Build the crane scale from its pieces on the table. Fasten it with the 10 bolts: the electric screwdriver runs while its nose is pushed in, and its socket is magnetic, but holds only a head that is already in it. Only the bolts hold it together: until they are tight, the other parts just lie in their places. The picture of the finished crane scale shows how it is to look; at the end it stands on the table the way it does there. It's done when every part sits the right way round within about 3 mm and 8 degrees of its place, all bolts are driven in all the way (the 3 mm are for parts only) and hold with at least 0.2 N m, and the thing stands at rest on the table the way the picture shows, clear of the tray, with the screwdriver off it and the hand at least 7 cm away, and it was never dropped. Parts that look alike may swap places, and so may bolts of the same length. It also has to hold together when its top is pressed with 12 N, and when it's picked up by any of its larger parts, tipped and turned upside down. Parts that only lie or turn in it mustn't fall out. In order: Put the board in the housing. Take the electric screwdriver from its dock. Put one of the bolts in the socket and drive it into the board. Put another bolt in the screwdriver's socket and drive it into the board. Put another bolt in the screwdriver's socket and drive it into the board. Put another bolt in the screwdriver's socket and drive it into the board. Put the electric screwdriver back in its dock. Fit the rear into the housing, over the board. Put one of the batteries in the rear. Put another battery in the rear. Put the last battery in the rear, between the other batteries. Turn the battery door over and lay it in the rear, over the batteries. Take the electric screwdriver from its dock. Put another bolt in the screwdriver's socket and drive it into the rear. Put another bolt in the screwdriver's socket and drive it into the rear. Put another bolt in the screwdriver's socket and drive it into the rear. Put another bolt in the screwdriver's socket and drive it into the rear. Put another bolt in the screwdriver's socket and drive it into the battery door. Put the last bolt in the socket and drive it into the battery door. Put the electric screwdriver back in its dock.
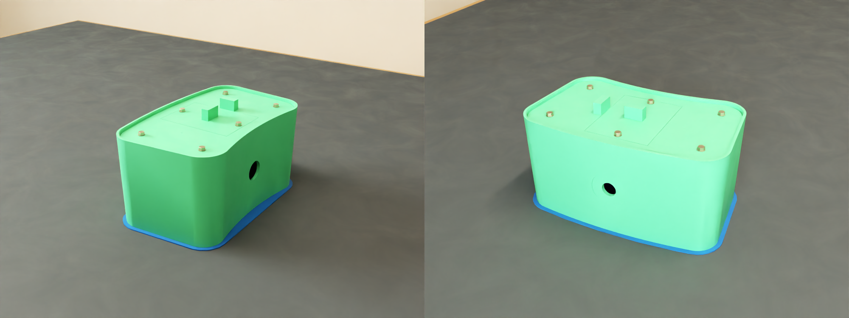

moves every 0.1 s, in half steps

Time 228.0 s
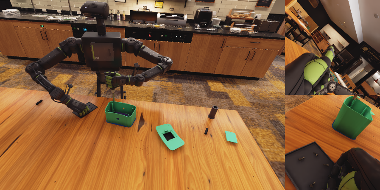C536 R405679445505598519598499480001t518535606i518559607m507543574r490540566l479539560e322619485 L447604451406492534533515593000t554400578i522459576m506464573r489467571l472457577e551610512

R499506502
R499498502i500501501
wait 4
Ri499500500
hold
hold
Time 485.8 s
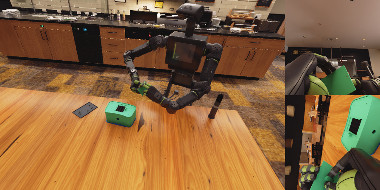C536 R506631458566475429444547432000t515535624i516555626m507544574r490540566l479539559e477627583 L510629455436526573553583516056t515490625i524419626m507418625r490459559l479459554e612631465

Rt500501500i501496499 Lt500497500i500502500m500501500
Rt500505498i501492498m500500499r500500499 Lt500499500i500501500m500501500
Rt501508497i502487496m500500497r500500497l500500497 Lt500502500i500498500m500498500
Rt501509497 Lt500504500i500496500m500496500
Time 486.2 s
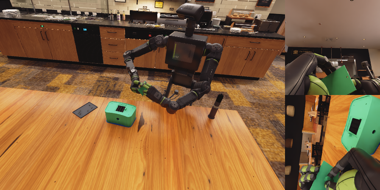C536 R506631458566475429444547432000t515535624i516554626m507544574r490540566l479539559e477626583 L510629455436526573553583516057t515490625i524418626m507418626r490459559l479459554e612631465

Rt501510497i502488496m500500497r500500497 Lt500509500i500489500m500489500r500500501l500501501
Ri501489496m500500497r500500497l501500498 Lt500509500i500490500r500500502
Rm500500497l501501498 Lt500506500r500500503l500500503
Rm500500497r500500497l500501498 Lr500499503l500500503
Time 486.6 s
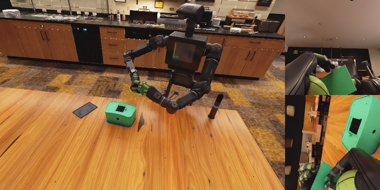C536 R507631458566475429444547432000t515535624i516553626m507544569r490540561l479540555e477626583 L510630455436526573553583516078t515500625i524407626m507407626r490459561l478460555e612631465

Rm500500497r500500497l500500498 Lr500500502l500500503
Rm500500497l500500498 Lr500500502
Rm500500497r500501497l500500498
Rm500500497l500501498 Lr500500502l500500501
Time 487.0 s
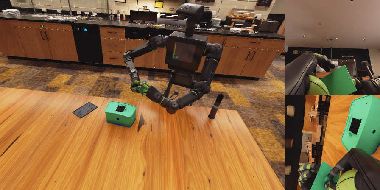C536 R506631458566475429444547432000t515535624i516553626m507544566r490540558l479540553e477626583 L510630455436526573553583516079t515500625i524407626m507406625r490458564l478460558e612631465

hold
Rm500501498r500501499l500501499 Lr500501501
Lr500501501l501501501
Rr500501499
Ri502490497r499501499
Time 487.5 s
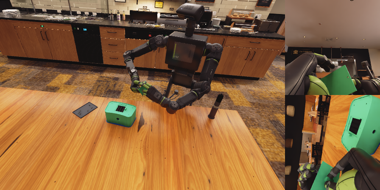C536 R506631458566475429444547432000t515535624i516553626m507545563r490542556l479541551e477626583 L510629455436526573553583516079t515500625i524407626m507406625r490459566l479461559e612631465

hold
Rr500501499
hold
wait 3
Rt502510497
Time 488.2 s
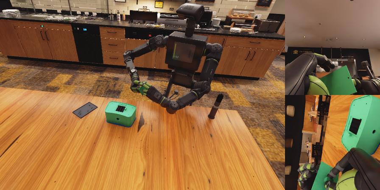C536 R506631458566475429444547432000t515535624i517553626m507545563r490543556l478541551e477626583 L510629455436526573553583516079t515500625i524407626m507406625r490460566l479461559e612631465

hold
hold
hold
Rt502511497
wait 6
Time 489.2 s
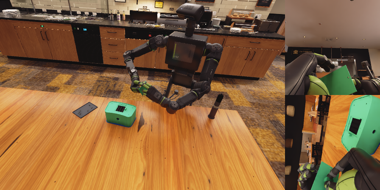C536 R506631458566475429444547432000t516535625i517553626m507545563r490543556l478541551e477626583 L510629455436526573553583516079t515500625i524407626m507406625r490460566l479461559e612631465

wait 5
Rt503511497
Ri501491497
hold
hold
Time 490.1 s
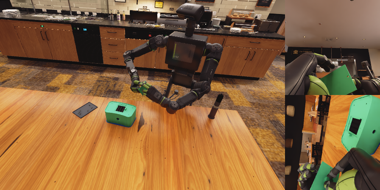C536 R506631458566475429444547432000t516535625i517553626m507545563r490543556l478541551e477626583 L510629455436526573553583516079t515500625i524407626m507406625r490460566l479461559e612631465

hold
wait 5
Ri501492497
hold
R502498501501500503500 L505496499
